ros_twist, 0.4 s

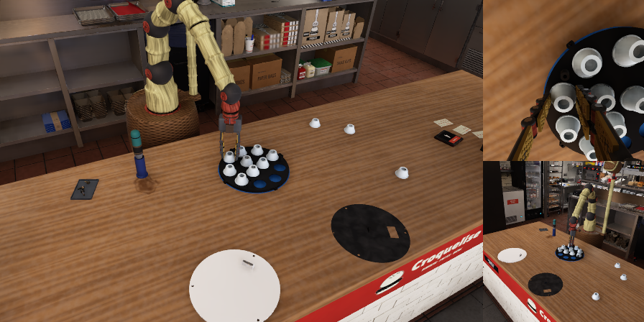R 536 132 52, 5 -2 -100, 51 86 0, 45. Base. Camera 1670 -443 988, -69 39 -61, 47 88 3

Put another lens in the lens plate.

twist: {linear: {x: -0.003, y: 0.003, z: -0.004}, angular: {x: -0.01, y: -0.02, z: 0.00}}
gripper: {position: 0.022}
cmd_vel: {linear: {x: 0.000, y: 0.000}, angular: {z: 0.000}}
